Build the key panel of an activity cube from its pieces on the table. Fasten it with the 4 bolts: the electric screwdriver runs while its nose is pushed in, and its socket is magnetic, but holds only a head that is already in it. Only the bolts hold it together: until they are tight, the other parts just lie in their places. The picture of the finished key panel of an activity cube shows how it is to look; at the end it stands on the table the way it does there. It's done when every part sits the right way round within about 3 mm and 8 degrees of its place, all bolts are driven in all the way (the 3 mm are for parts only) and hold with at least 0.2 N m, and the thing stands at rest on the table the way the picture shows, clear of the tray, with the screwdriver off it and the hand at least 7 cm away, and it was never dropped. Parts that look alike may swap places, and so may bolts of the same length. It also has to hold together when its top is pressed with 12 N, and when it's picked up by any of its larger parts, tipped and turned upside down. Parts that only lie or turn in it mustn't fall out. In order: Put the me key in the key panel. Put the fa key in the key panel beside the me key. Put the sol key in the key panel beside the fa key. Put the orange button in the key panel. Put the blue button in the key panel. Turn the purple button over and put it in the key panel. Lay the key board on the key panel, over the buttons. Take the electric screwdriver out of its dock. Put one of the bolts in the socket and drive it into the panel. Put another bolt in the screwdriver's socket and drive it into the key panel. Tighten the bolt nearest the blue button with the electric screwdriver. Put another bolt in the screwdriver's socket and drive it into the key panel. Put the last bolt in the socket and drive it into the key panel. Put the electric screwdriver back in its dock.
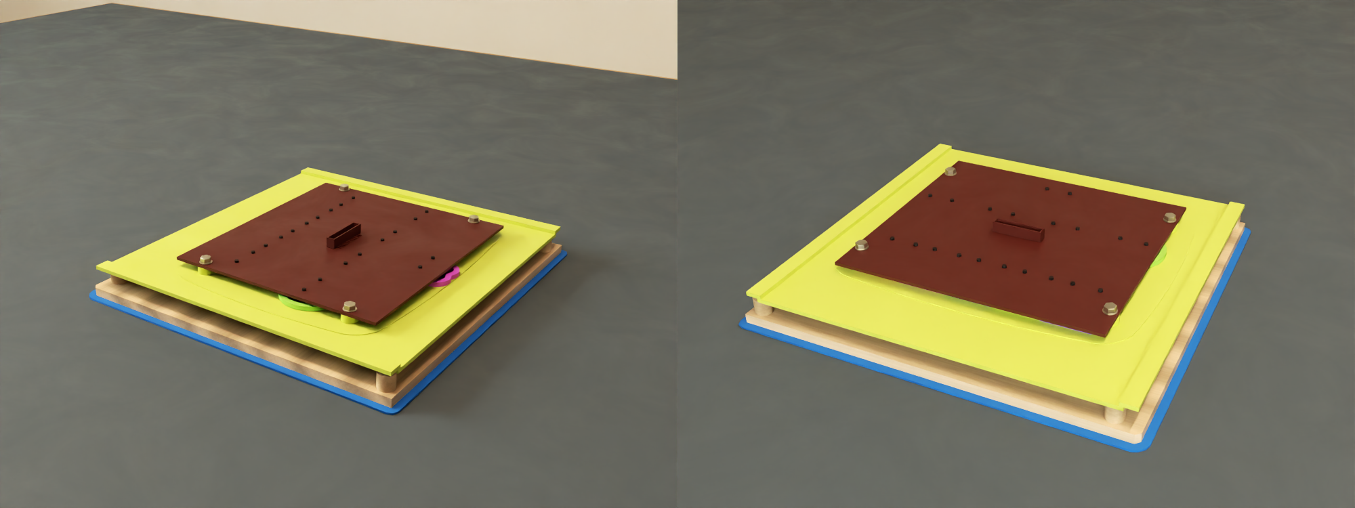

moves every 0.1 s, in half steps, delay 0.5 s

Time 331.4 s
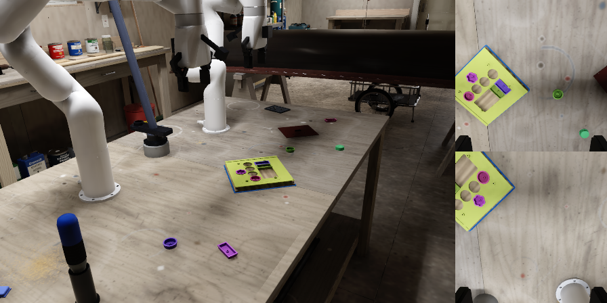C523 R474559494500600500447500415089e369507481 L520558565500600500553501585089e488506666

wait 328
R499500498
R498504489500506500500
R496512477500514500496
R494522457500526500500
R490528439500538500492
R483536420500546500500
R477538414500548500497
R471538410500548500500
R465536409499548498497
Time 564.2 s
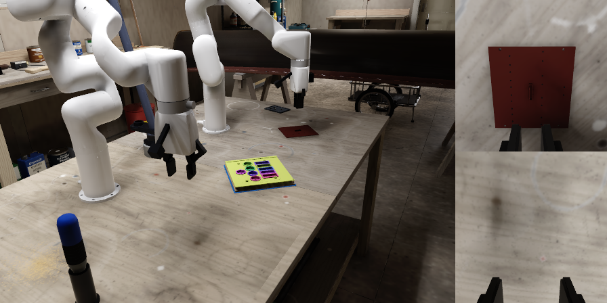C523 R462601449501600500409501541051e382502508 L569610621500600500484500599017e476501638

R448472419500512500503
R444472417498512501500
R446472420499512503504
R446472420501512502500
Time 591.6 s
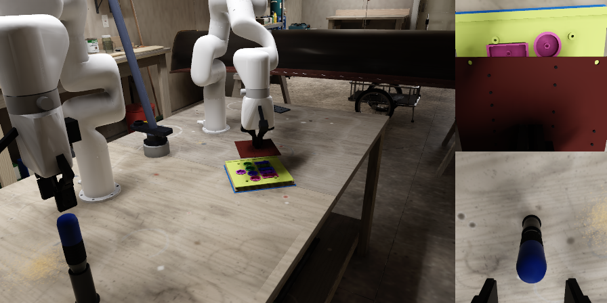C523 R421580388500600499426501567056e394501490 L518616525499600500401499484004e500507618

hold
hold
hold
hold
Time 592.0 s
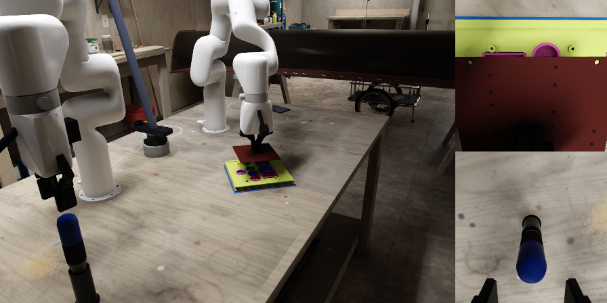C523 R421580387500600500426501567056e394501490 L517618524499600499402499483004e501508616

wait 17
L500502500
L501510497
L501520497502500499500
L501532497
L500540496
L501546497
L502542499
L499534498500502500500
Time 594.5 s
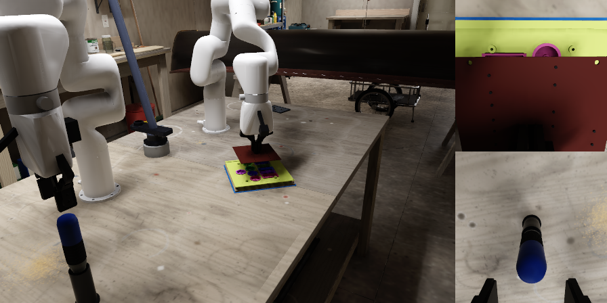C523 R421580387500600500426501567056e394501490 L517619523500600499402499483004e502509615

L500524500
L502512499
hold
hold
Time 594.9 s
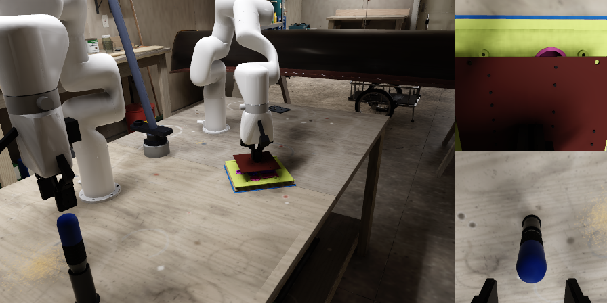C523 R421580388500600500426501567056e394501490 L518628523500600500402500482004e506512611

L500500500500500500514
L500500500500500500508
hold
hold
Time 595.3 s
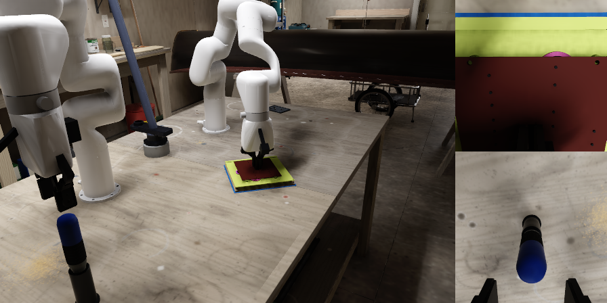C523 R421580387500600500426501567056e394501490 L518633523500600500401500483004e508513610

hold
hold
hold
hold
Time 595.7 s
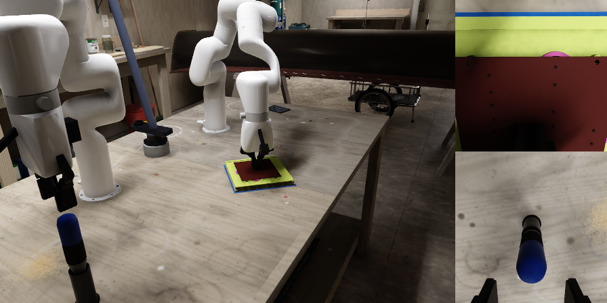C523 R421580387500600500426501567056e394501490 L518633523500600500401500483015e508513610

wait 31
L500498500
L500492500
L501484502
L502476508
L505472520500498500500
L507472540501496502500
L511480563504496502500
